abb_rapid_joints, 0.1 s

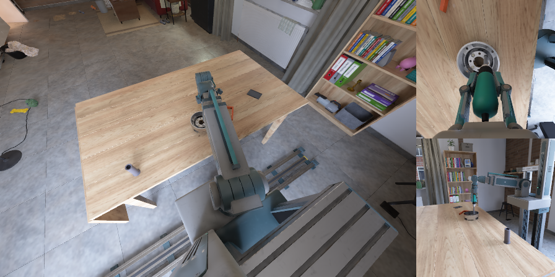R joints 16 98 21 21 -2 -93 81, 542 -147 200, 6 -6 -100, -99 11 -7, 34. Torso joints 630. Base. Camera 14 136 844, 45 -26 -85, -50 -87 0
MoveAbsJ [15.7,97.7,21.0,20.5,-2.1,-93.5,80.7], vmax, fine, tool0;
g_MoveTo 34.2;
Set_torso [630.0];
Set_base [0.0,0.0,0.0];

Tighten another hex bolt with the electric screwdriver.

MoveAbsJ [15.5,97.2,20.6,20.1,-2.2,-92.9,80.9], vmax, fine, tool0;
g_MoveTo 0.2;
